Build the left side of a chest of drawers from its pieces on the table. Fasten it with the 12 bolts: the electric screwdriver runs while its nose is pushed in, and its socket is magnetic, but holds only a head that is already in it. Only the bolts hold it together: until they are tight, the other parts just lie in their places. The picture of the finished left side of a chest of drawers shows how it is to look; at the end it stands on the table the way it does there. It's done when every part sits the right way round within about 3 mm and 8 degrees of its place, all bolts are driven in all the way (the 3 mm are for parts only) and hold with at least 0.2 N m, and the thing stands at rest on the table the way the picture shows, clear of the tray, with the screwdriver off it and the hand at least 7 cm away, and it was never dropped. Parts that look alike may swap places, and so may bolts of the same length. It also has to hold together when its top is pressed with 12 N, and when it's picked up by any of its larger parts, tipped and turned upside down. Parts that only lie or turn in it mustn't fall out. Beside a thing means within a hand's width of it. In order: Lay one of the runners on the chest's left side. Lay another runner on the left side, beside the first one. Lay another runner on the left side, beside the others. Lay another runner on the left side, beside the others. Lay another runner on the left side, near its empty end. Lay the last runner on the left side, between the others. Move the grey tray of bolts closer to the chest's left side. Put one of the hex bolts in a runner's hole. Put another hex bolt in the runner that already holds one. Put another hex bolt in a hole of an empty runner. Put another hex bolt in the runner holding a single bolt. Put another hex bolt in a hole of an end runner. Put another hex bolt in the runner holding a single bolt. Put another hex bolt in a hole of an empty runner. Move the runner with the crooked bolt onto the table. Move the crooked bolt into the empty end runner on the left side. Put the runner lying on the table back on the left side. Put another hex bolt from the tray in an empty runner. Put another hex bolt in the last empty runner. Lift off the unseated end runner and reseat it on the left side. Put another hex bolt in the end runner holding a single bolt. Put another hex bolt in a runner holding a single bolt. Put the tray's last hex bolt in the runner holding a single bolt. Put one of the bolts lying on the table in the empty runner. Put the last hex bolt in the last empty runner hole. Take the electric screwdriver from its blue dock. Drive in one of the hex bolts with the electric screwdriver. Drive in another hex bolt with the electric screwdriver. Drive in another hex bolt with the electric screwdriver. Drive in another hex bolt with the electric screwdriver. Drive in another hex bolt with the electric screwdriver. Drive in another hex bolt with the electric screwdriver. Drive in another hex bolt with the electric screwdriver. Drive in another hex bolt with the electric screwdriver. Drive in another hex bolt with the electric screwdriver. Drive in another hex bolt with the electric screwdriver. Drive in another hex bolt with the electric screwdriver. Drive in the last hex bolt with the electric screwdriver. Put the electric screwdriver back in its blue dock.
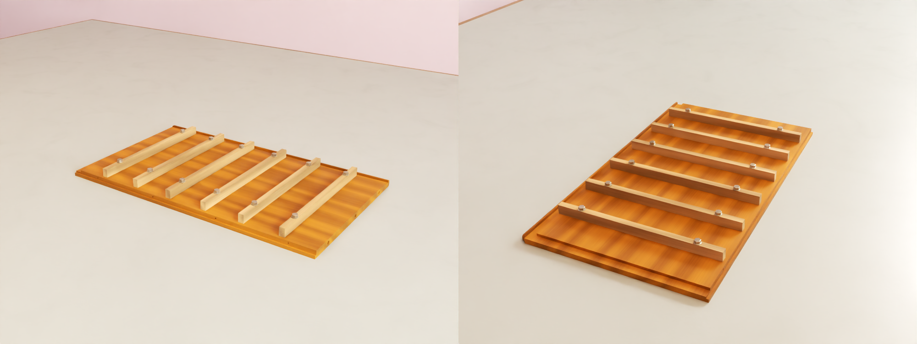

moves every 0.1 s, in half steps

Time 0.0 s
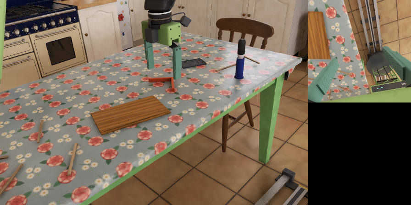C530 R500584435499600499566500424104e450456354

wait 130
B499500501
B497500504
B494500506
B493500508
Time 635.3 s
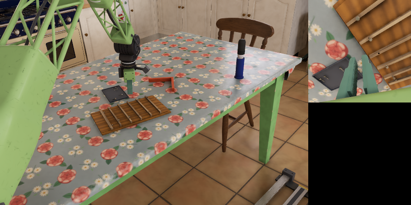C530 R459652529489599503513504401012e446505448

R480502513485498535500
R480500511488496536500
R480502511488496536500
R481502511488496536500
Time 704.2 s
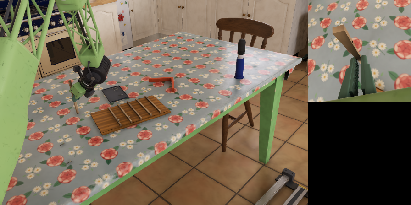C530 R400644511440572535552502586008e431493441

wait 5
R500500500502500500522
hold
R500500500500500500500
hold
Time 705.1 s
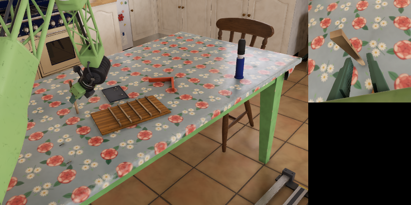C530 R400644511440572535552501586030e431493441

hold
R498500500500496500500
R498502500500492500500
R500502500500486500500
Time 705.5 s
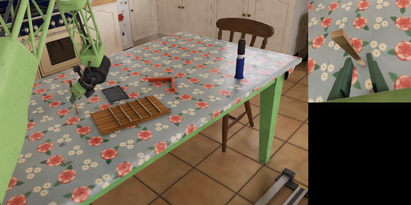C530 R399644511439572533549501587030e431493441

R500500498500480500500
R498500498500472500500
R498500500500464500500
R500500500500462500500
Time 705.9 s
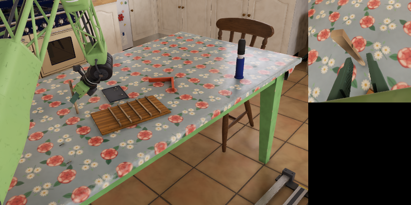C530 R399644511435572523534501594030e433496443

R500500498500462502500
R497500496498460502500
R500500498498460500500
R500498500500462500500
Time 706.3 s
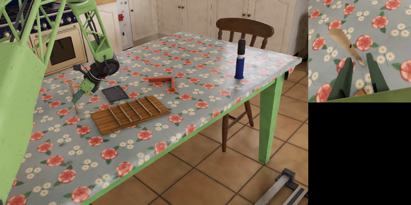C530 R399644511431572503506502600030e434502447

R500498498500462500500
R498502498500462500500
R498502498500462500500
R500500498500462500500
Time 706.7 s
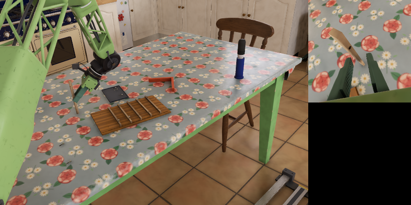C530 R399644510433572482475501597030e432507451

R502500498500460500500
R502502498500460500500
R502502498498462500500
R500502498498462500500
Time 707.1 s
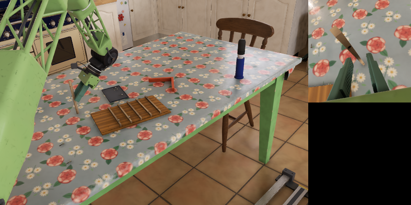C530 R399644510441572463448502585030e429513455

R500502498500462502500
R500502498500462500500
R502500498500462500500
R500502498500464500500
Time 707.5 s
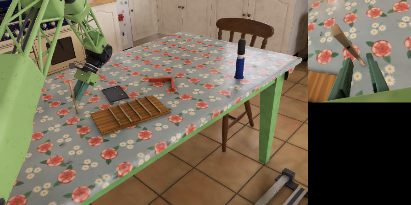C530 R399644509452572450429502570030e424518459

R502500500500468500500
R502500500500476500500
R500502498500484500500
R500500498500490500500
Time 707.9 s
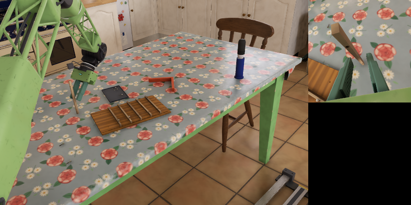C530 R399644509463572441416501554030e420521461

hold
hold
hold
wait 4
R500500500500500500470
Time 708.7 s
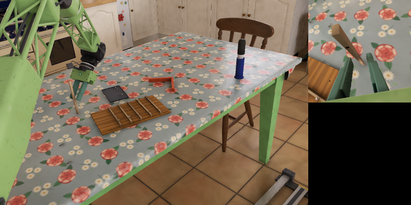C530 R399644509465572440414501551030e419522461

hold
hold
hold
hold
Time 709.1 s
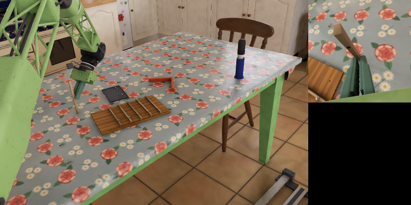C530 R399644509465572440414501551005e419522461

hold
hold
hold
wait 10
R500494500
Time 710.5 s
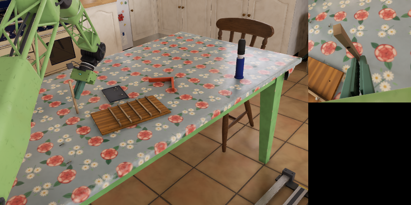C530 R399644509465572440414501551004e419522461

R500486500
R500472498
R500464498500502498500
R504462497499506492500
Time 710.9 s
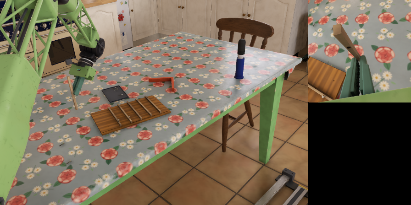C530 R399638509465573441415502552004e419518459

R508470497498510488500
R513486494499516482500
R521498491498522476500
R522506488500524472500
